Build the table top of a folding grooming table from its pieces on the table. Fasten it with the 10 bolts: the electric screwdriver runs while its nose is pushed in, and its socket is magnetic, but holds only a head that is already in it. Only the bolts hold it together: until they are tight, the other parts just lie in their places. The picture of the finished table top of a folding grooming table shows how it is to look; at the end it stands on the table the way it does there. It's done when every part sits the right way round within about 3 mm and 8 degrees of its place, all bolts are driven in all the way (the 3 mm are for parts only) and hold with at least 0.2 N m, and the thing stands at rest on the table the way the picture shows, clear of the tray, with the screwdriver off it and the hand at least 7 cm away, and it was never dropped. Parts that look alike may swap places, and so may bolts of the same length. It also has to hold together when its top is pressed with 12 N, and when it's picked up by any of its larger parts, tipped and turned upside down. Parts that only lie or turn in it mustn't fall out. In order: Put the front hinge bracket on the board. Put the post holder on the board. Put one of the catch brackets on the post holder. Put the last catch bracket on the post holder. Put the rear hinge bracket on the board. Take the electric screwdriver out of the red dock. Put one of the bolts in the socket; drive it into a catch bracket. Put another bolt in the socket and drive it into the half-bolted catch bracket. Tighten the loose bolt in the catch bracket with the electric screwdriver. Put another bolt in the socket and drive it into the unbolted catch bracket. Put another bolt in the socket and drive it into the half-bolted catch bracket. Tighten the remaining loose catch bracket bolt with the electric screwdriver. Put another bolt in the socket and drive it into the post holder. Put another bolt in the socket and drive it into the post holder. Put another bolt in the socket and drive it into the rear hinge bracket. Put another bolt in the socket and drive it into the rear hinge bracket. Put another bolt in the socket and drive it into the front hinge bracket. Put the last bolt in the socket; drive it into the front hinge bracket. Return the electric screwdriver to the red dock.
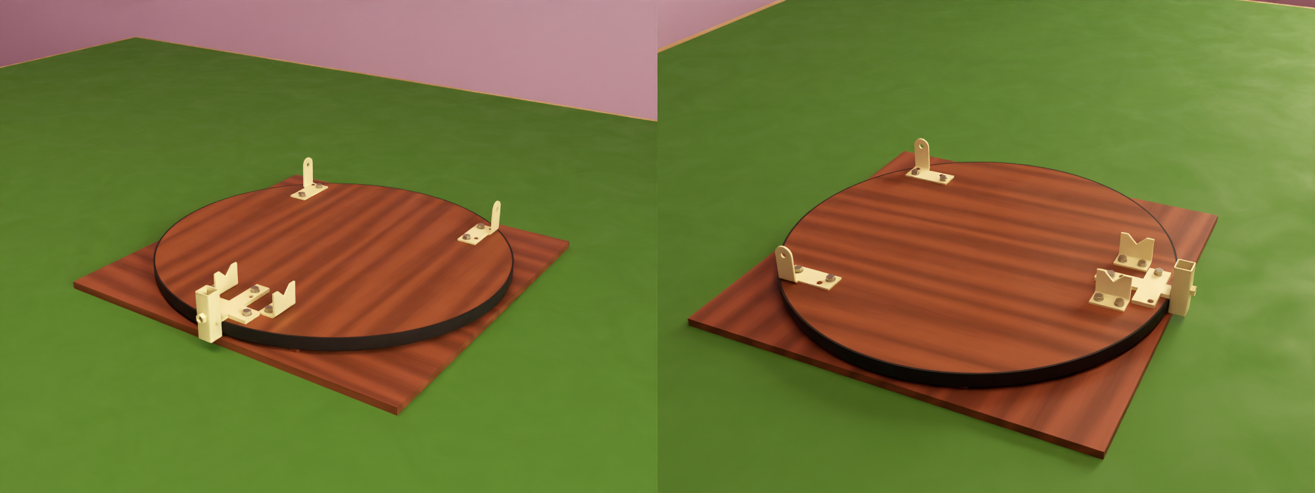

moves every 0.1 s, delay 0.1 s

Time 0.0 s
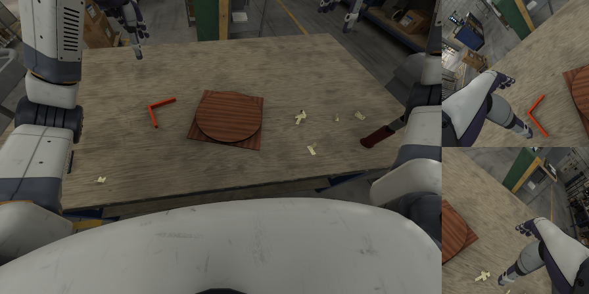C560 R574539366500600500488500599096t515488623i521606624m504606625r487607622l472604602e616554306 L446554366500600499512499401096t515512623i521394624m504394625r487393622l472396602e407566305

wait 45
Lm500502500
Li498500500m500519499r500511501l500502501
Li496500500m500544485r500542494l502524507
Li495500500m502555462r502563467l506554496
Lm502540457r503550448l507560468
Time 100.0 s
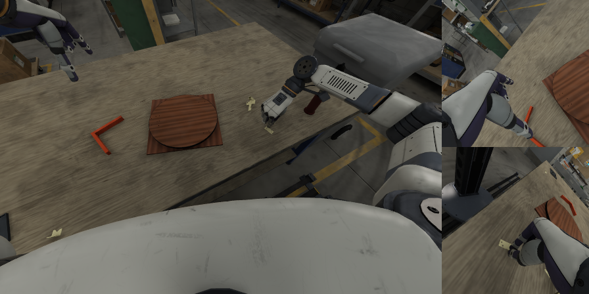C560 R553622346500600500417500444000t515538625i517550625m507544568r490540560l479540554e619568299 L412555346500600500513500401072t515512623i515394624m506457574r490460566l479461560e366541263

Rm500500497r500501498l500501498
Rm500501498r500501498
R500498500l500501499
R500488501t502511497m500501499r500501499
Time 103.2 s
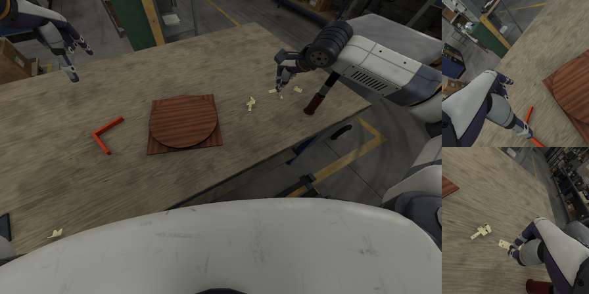C560 R559594369500600500485500599000t515539625i517550625m507545563r490542557l478542552e626556293 L412555346500600500513500401072t515512623i515394624m506457574r490460566l479461560e366542263

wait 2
B499502500
B497508500
B493519500
B489530500
B485541501
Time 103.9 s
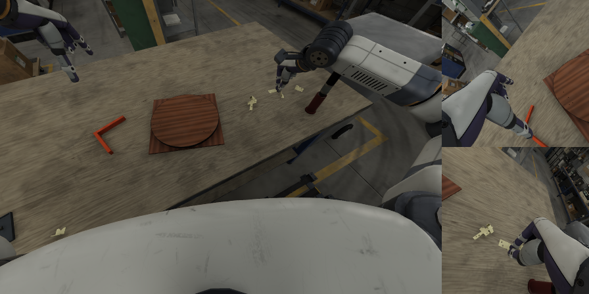C560 R558595369500600500485500599000t515539625i517550625m507545563r490542557l478542552e625556292 L412555345499600499513499401072t515512623i515394624m506457574r490460566l479461560e365541263

B482550501
B480556501
B478559501
B477562501
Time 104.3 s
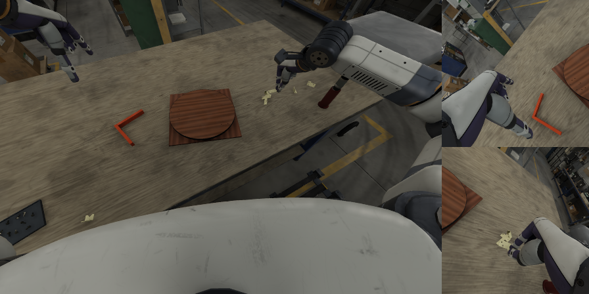C560 R559594369500600500485500599000t515539625i517550625m507545563r490542557l478542552e626556293 L412555346500600500513500401072t515512623i515394624m506457574r490460566l479461560e366542263

B478561500
B479559500
B481553501
B483548501
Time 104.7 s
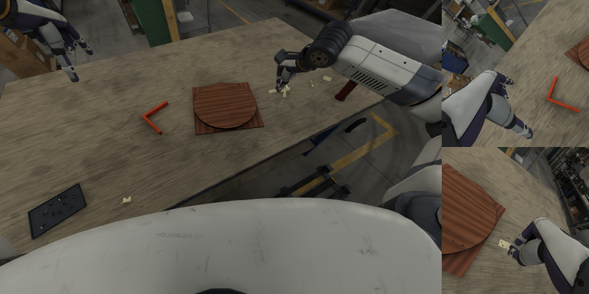C560 R559594370500600500485500599000t515539625i517550625m507545563r490542557l478542552e627556293 L412555346500600500513500401072t515512623i515394624m506457574r490460566l479461560e367542264

B486540500
B489529500
R502501501500500501500 B493519500
hold
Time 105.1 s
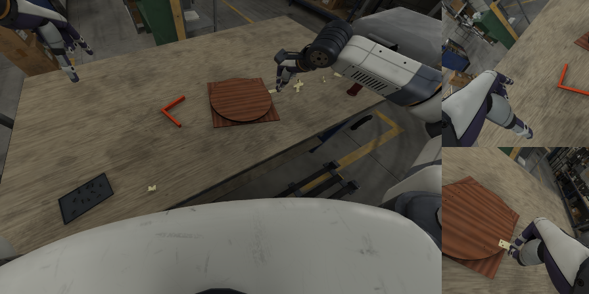C560 R559594370501600500485500599000t515539625i517550625m507545563r490542557l478542552e627556293 L413555346500600500513500401072t515512623i515394624m506457574r490460566l479461560e367542264

hold
hold
hold
hold
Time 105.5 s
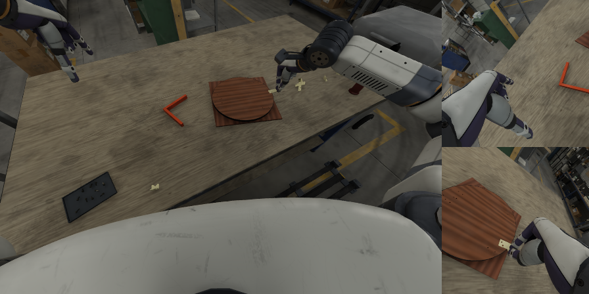C560 R558594369499600500485500599000t515539625i517550625m507545563r490542557l478542552e626556292 L412555346500600499513500401072t515512623i515394624m506457574r490460566l479461560e366542263

hold
hold
hold
hold
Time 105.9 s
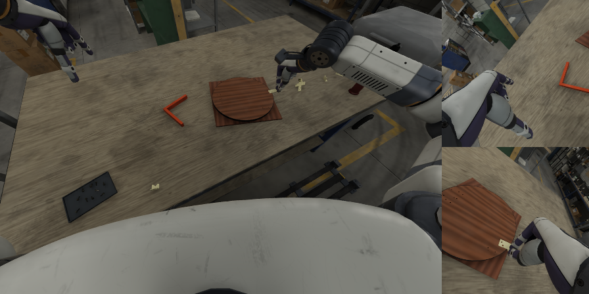C560 R559594369500600500485500599000t515539625i517550625m507545563r490542557l478542552e627556292 L412555346500600500513500401072t515512623i515394624m506457574r490460566l479461560e366542263

hold
hold
hold
hold
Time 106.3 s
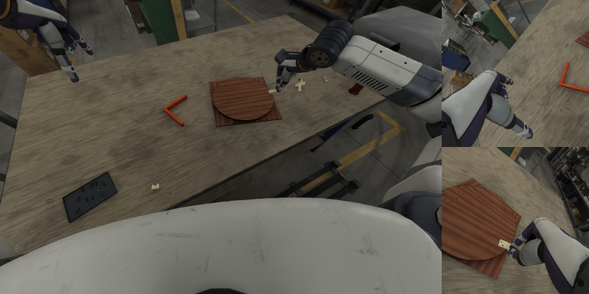C560 R559594369500600500485500599000t515539625i517550625m507545563r490542557l478542552e626556292 L412555346500600500513500401072t515512623i515394624m506457574r490460566l479461560e366542263

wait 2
R500502500
R499513499
R499526498
R499533498
R500532500
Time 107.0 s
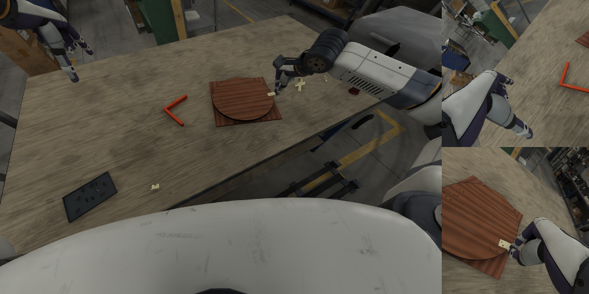C560 R558598369500600500485500599000t515539625i517550625m507545563r490542557l478542552e627558292 L412555346500600500513500401072t515512623i515394624m506457574r490460566l479461560e366542263

R499527500
R499522500
R499513500
R500505500
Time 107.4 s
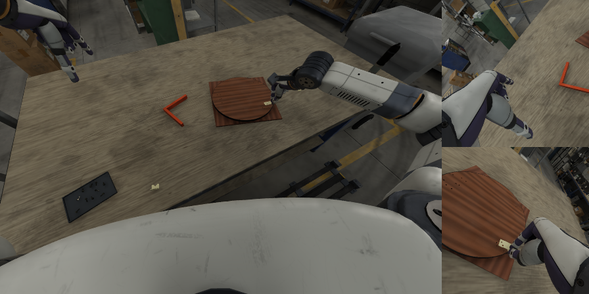C560 R558611369500600500485500599000t515539625i517551625m507545563r490542557l478542552e626562291 L412555346500600500513500401072t515512623i515394624m506457574r490460566l479461560e366542263

hold
hold
hold
hold
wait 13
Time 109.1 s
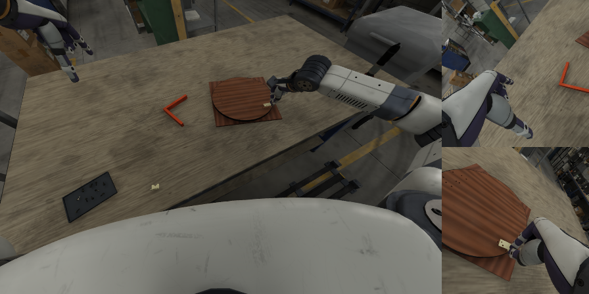C560 R558612369500600500485500599000t515539625i517551625m507545563r490542557l478542552e626562291 L412555346500600500513500401072t515512623i515394624m506457574r490460566l479461560e366542263

hold
hold
hold
hold
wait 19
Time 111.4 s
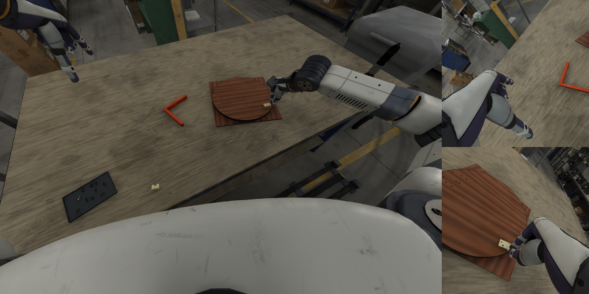C560 R558612369500600500485500599000t515539624i517551625m507545563r490542557l478542552e626562291 L412555346500600500513500401072t515512623i515394624m506457574r490460566l479461560e366542263

hold
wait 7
Ri501495498
hold
hold
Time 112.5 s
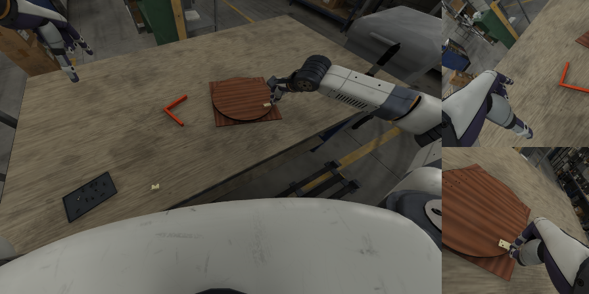C560 R558612369500600500485500599000t515539624i517551625m507545563r490542557l478542552e626562291 L412555346500600500513500401072t515512623i515394624m506457574r490460566l479461560e366542263

hold
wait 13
R500500500500502500500
R499502501502506500500
R498504501503509501500
